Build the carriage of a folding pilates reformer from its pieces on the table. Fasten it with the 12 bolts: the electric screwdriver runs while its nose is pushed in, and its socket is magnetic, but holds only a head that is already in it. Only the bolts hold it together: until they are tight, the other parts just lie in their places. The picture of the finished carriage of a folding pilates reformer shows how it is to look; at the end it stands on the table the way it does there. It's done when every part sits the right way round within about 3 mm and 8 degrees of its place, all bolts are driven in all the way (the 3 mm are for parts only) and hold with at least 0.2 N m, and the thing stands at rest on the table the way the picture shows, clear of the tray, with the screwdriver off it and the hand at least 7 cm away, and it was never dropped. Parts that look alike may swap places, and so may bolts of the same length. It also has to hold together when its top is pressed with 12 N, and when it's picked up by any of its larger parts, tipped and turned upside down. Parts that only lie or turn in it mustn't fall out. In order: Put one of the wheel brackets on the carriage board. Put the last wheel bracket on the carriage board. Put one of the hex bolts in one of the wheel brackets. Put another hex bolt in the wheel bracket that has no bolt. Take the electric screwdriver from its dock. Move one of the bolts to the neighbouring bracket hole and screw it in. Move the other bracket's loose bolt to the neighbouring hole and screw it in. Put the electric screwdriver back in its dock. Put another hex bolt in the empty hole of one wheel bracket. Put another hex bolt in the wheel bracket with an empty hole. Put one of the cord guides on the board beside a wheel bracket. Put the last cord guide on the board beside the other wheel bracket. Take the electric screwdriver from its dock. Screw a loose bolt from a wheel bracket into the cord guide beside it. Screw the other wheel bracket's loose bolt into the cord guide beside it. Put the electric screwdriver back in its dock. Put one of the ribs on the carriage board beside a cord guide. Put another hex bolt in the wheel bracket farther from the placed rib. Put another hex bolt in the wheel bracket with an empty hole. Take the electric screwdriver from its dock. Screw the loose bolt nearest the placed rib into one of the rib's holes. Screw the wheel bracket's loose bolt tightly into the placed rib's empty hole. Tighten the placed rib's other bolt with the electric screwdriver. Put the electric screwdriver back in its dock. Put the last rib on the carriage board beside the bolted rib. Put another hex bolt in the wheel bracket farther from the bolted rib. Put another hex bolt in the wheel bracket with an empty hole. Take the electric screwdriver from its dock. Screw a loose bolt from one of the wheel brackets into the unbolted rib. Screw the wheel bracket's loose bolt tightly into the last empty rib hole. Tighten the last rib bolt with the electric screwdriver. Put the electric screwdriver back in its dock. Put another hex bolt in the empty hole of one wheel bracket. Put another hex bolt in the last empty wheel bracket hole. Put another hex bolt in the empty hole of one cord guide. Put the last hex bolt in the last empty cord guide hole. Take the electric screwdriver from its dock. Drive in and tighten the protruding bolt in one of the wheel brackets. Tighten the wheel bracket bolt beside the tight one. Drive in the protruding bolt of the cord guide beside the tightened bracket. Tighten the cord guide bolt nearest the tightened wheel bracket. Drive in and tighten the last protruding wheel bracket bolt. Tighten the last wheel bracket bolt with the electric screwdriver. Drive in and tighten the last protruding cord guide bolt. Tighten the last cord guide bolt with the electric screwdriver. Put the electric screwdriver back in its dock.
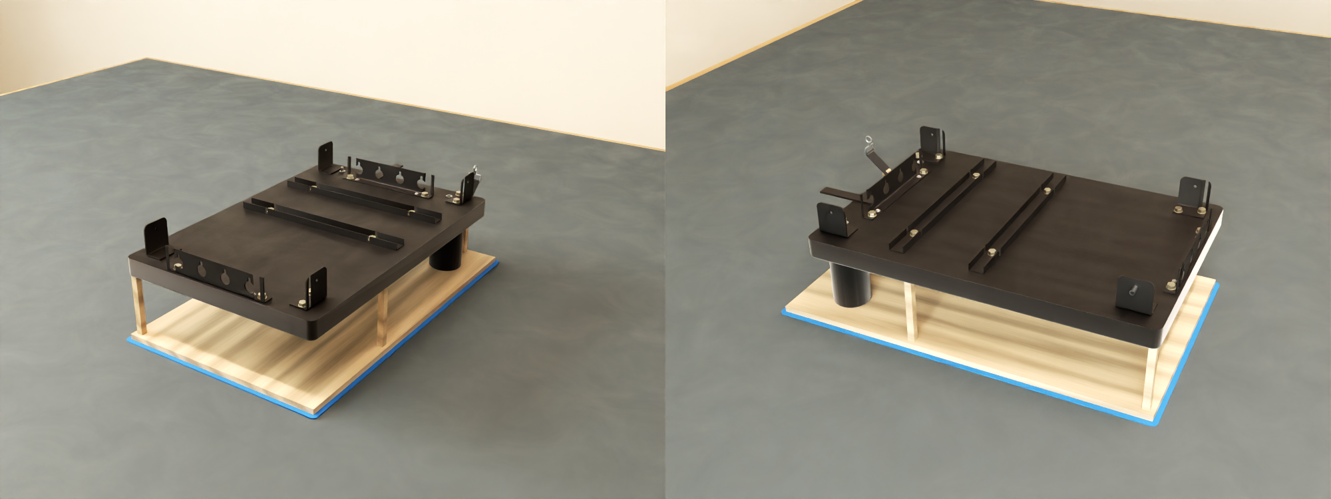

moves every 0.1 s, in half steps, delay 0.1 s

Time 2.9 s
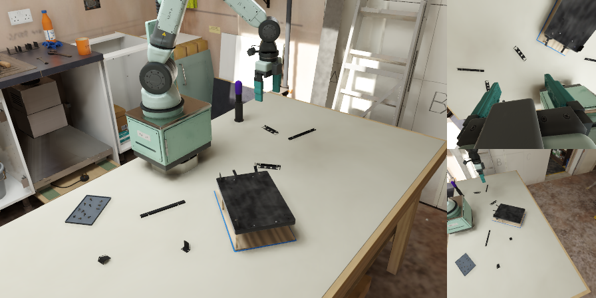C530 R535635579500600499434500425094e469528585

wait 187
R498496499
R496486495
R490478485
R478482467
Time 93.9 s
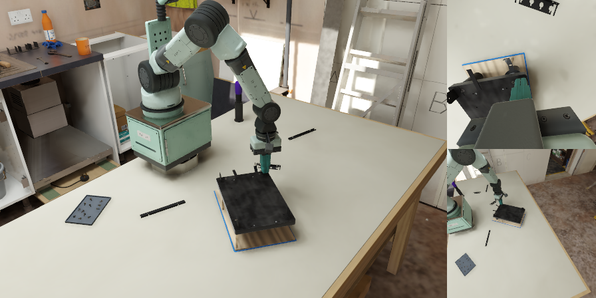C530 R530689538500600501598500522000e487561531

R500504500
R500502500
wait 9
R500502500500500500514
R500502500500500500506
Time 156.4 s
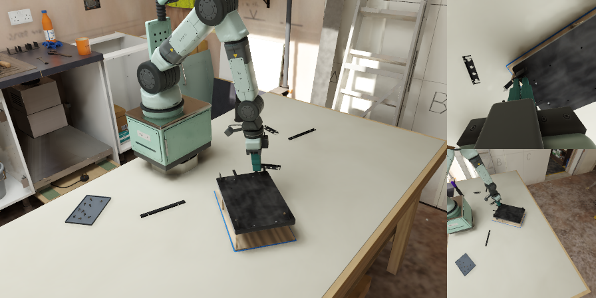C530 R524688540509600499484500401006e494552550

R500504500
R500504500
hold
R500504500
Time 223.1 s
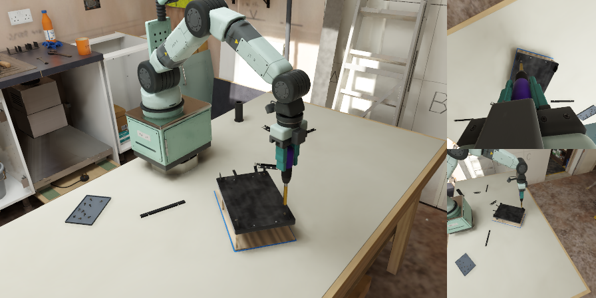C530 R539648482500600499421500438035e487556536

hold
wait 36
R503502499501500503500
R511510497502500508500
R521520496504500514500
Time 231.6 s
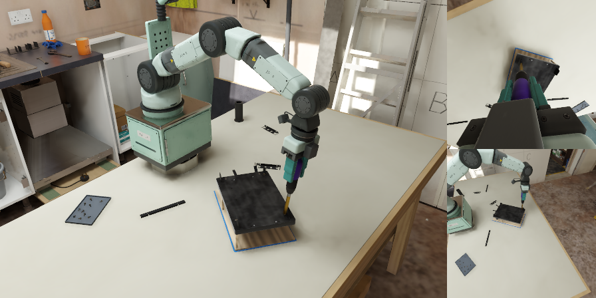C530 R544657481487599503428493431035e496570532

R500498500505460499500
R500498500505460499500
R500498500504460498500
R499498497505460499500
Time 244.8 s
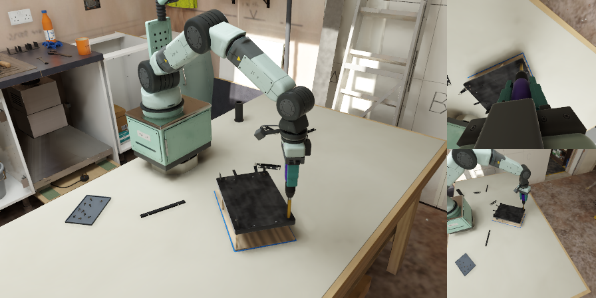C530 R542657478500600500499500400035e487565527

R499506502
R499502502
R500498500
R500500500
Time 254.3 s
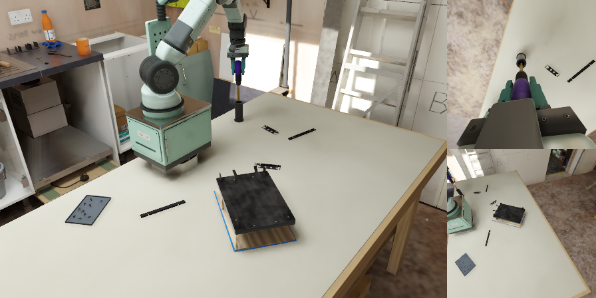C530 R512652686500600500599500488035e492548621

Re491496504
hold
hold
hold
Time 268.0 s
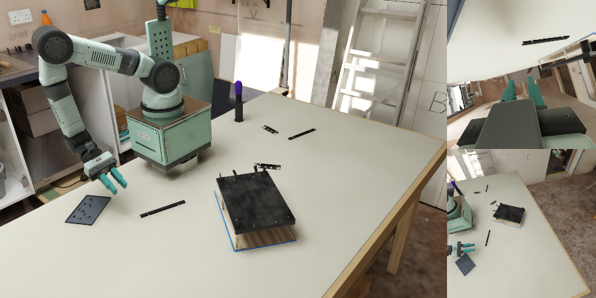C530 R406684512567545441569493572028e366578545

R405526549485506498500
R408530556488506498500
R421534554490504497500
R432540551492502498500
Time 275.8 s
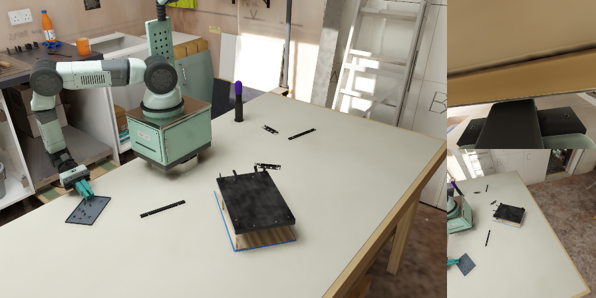C530 R377706530565534433572500569006e352605561

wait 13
R500494500
R501476498499500502500
R506454497497496510500
R516432488495492520500
R531420478494486531500
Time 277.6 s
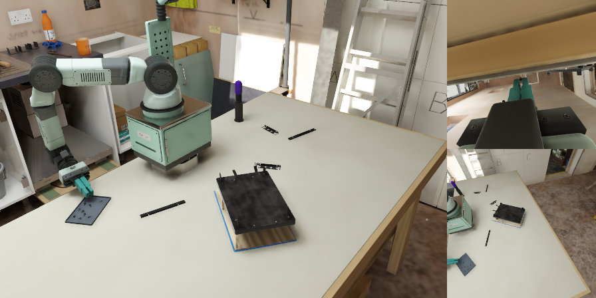C530 R378697529564538433570506571006e354594560

R547422467493482540500
R560430456492478546500
R568438449493472549500
R573446449494468552500
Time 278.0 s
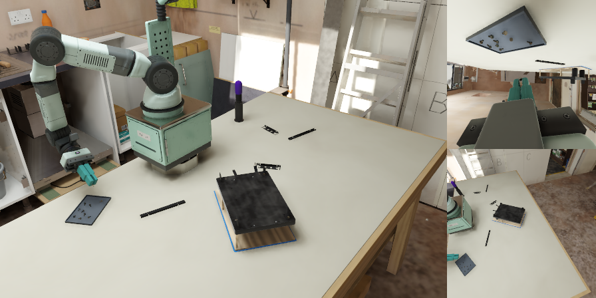C530 R388683522560552439556528578006e367569553

R574452448493464553500
R576454447493458556500
R579458446496454555500
R581462447496450555500
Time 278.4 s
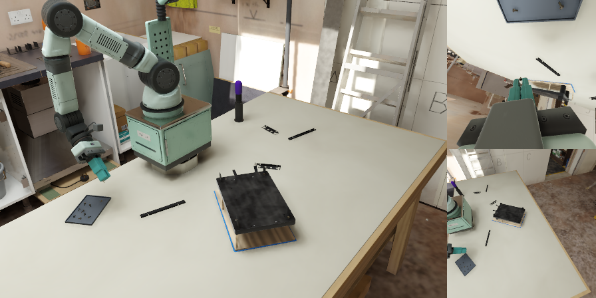C530 R404673511551571451517547586006e390549547

R583468448497444554500
R586470450500438553500
R588474451502436549500
R587478453501436542500
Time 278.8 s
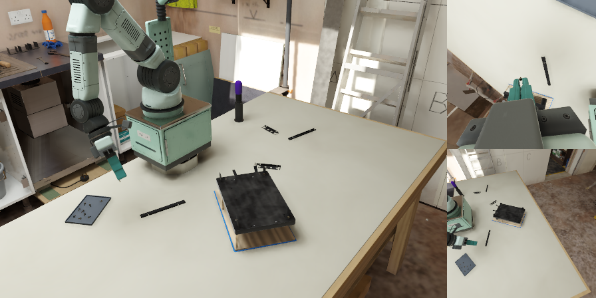C530 R421667501536588468463545581006e414538544

R591480453503432539500
R591484457505430535500
R594486459505428532500
R599490460505424528500
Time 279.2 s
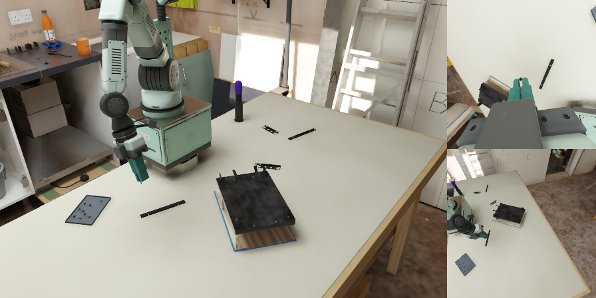C530 R440663491522596485419527551006e437536540

R601492463505422524500
R602496466505424519500
R604498467499424513500
R603500469496428507500
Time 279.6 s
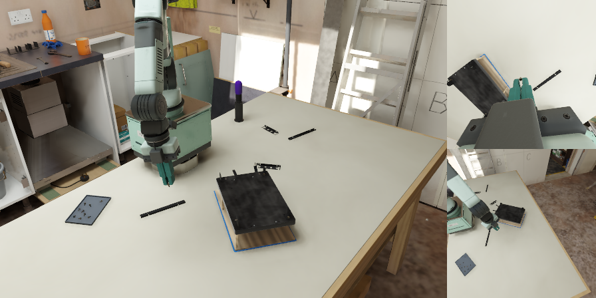C530 R464661483510599497401510494006e453540536

R607502469495428501500
R608506472493430501500
R608510476493432501500
R609512479493434501500
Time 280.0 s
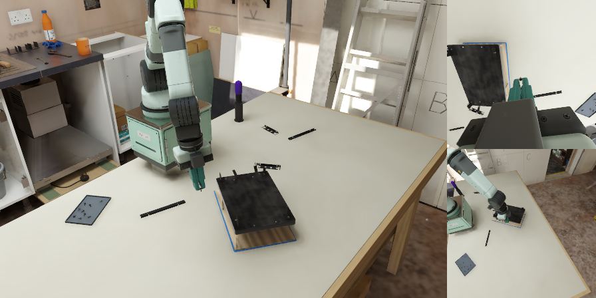C530 R487662477510599498417507445006e462545532

R605514482493438501500
R611518483493440501500
R610524484493444501500
R608530488495448501500
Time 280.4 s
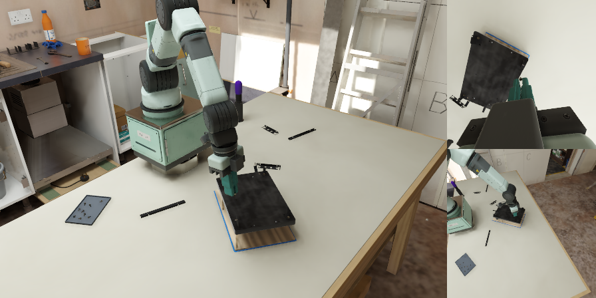C530 R509666474510600498448503415006e471554527

R602534491496454500500
R594538493496460500500
R576540492496468500500
R556542495497476498500
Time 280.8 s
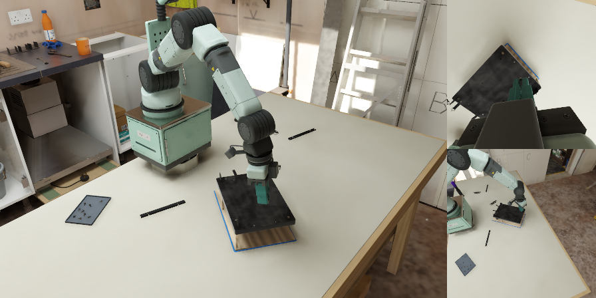C530 R528674472510600498475500403006e481565523

R534542496498484499500
R514534499498492499500
hold
R500504500
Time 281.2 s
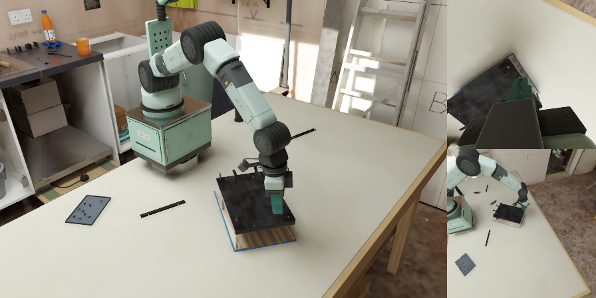C530 R533680472510599498483500401006e484571521

hold
hold
R500500500
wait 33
R502500501
R503502511
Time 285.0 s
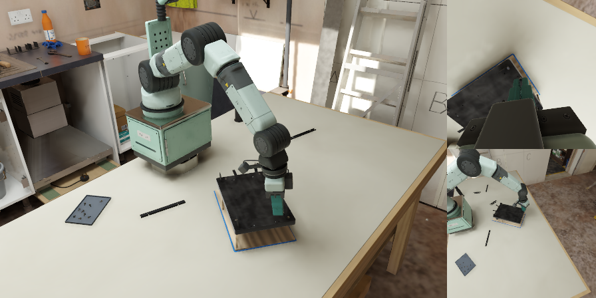C530 R533680472511599498483500401006e484571521

R504502525
R506504538
R510506543
R511520536
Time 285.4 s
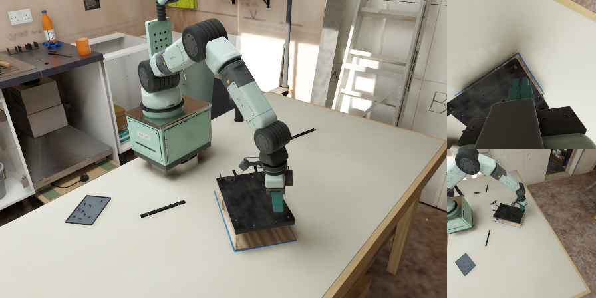C530 R535682480511599498483499401006e486569524

R508530523
R506534510
R505526503500498500500
R503518499
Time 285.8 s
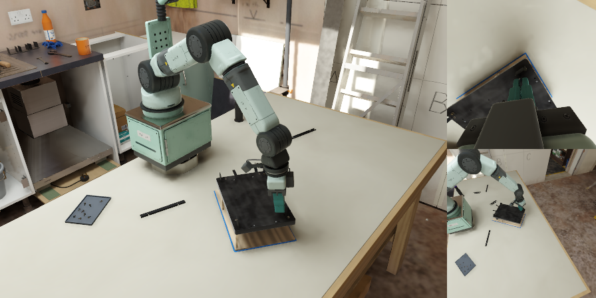C530 R536687482510599498483500401006e488572523

hold
R500504500
R500504500
hold
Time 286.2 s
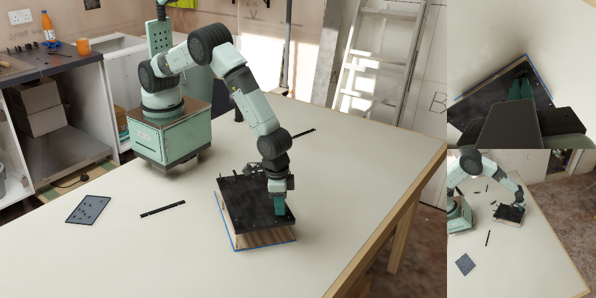C530 R536689482511599498484500401006e489573523

R500504500
hold
hold
hold
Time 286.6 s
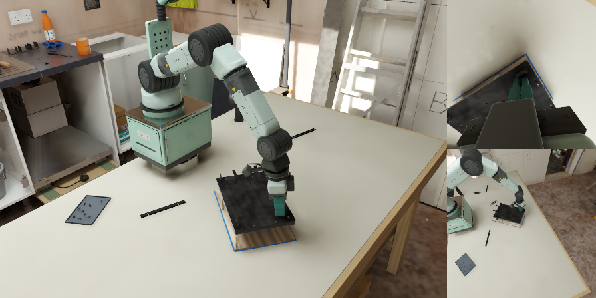C530 R536689482511599498484500401006e489573523

hold
Re494500494
hold
hold
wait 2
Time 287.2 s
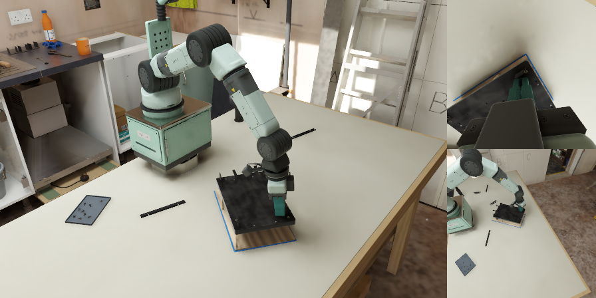C530 R536689482511599498484500401006e488573522

hold
hold
hold
hold
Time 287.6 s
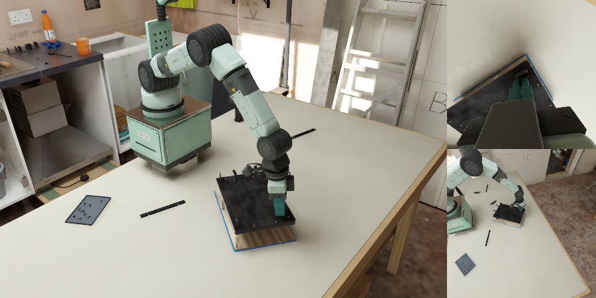C530 R536689482511599498484500401006e488573522

hold
hold
hold
hold
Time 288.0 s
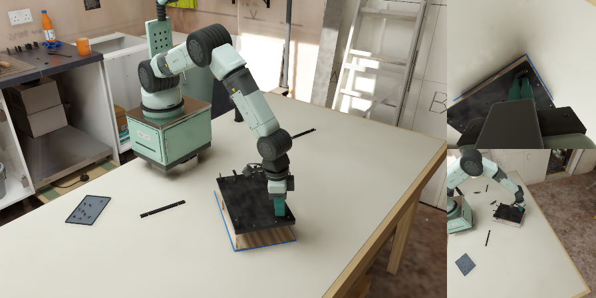C530 R536689482511599498484500401006e488573522

hold
R502502501
R502504501
R500506500
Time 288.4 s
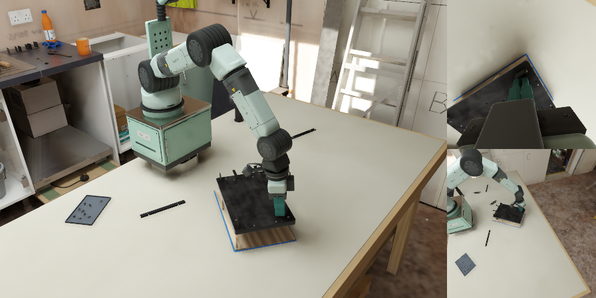C530 R537689482511599498484500401006e488573522

hold
R500502500
hold
hold
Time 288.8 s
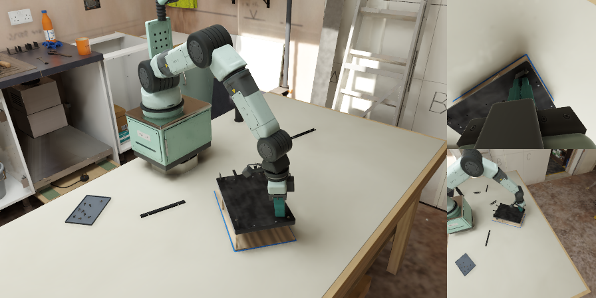C530 R536690482510599498484500401006e488574522

hold
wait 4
R500500500500500500514
R500500500500500500506
hold
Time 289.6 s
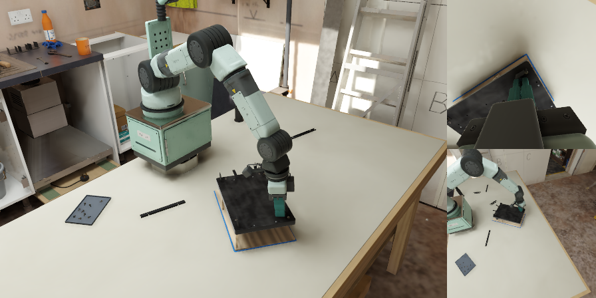C530 R537690482510599498484500401016e488574522

hold
hold
R500498500
R500496500
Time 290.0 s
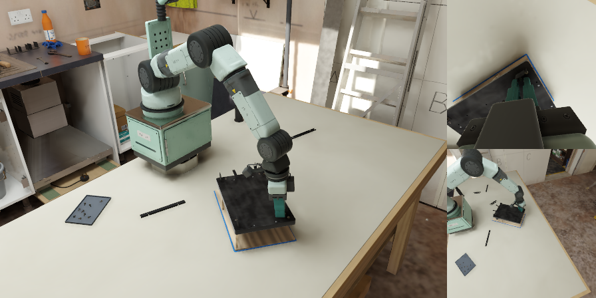C530 R536690482510599498484500401012e488574522

R500490500
R500484500
R497478501
R495476501500500500518
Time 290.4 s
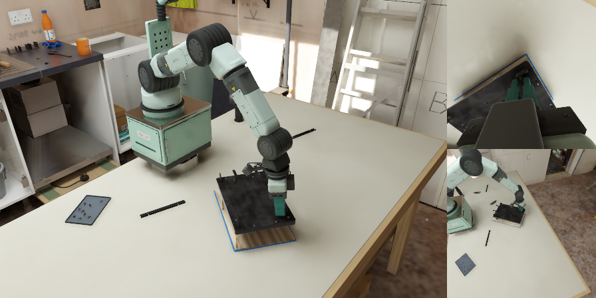C530 R537688482510599498484500401012e487571523

R496478500
R500484500
R500492500
hold
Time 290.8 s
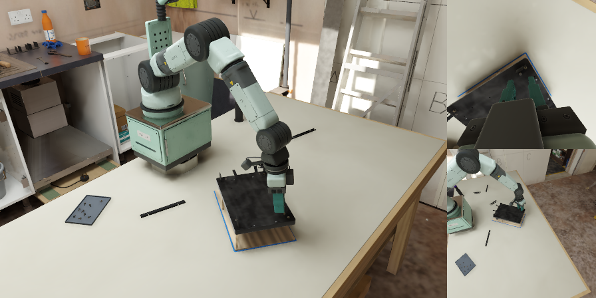C530 R536683482510599498484500401030e486569524

hold
hold
hold
hold
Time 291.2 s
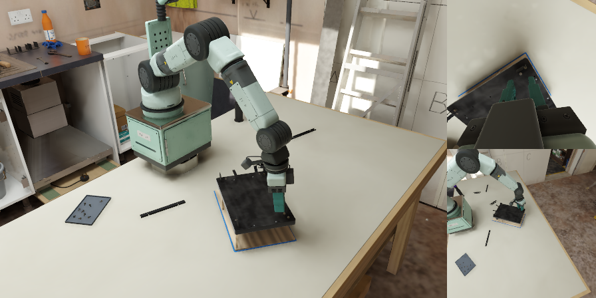C530 R536683482510599498484499401030e486569524

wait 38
R494488499
R487474495497502501500
R463468484493502501500
R435472472487502502500
R410482465483502502500
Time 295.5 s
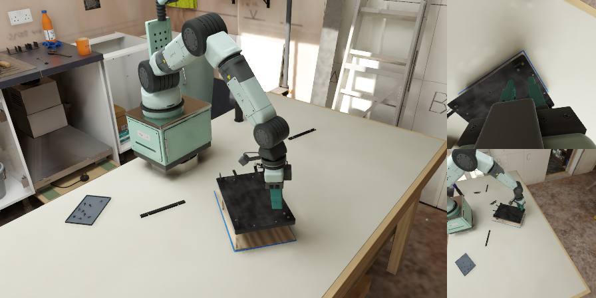C530 R530679480510599494483496402030e482563525

R397490462480502503500
R389498464477500503500
R389504469476500505500
R387506472474502506500
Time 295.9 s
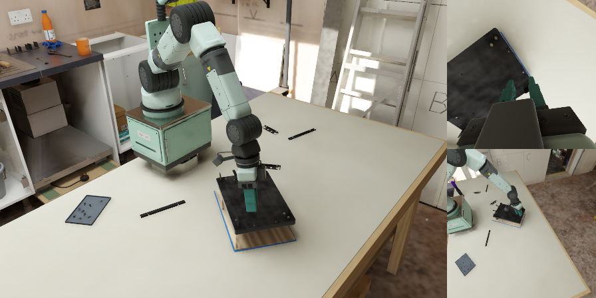C530 R509677472509597479482481403030e475556527

R389506473472502505503
R388506478470502504500
R386508481470502504500
R387508488469502505495
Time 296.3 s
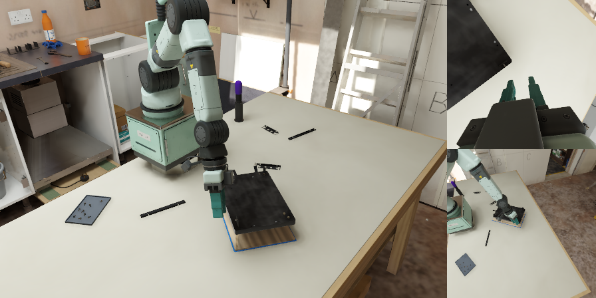C530 R483679466506590458482459410033e475553529

R385510492469504505500
R391508498469514498500
R388508503468528487500
R397506508471544470500
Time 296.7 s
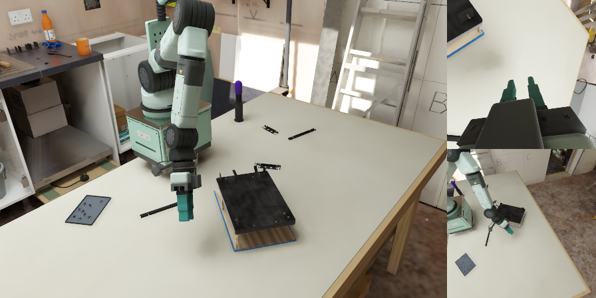C530 R462680466503581441476443421028e477558526

R406508511475558456500
R417508513476564445500
R425506515478562441500
R431506516480558438500
